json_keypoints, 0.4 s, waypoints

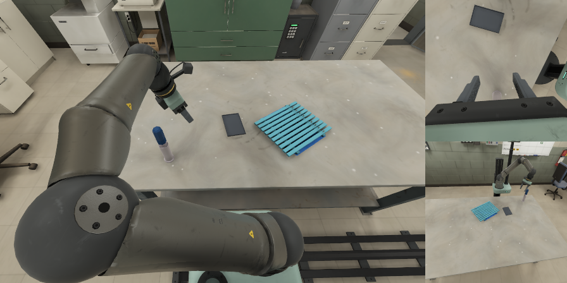R 433 240 247, 16 -30 -94, -87 -49 1, 66. Base. Camera 5 148 674, 57 -1 -82, -2 -100 0
{"arm": {"points": [414.0, 276.3, 359.9, 470.7, 260.9, 246.7, 396.1, 218.5, 247.7]}, "base": [0.0, 0.0, 0.000]}

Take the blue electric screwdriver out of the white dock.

{"arm": {"points": [358.6, 388.7, 369.7, 411.5, 384.5, 253.8, 338.4, 339.4, 253.9]}}
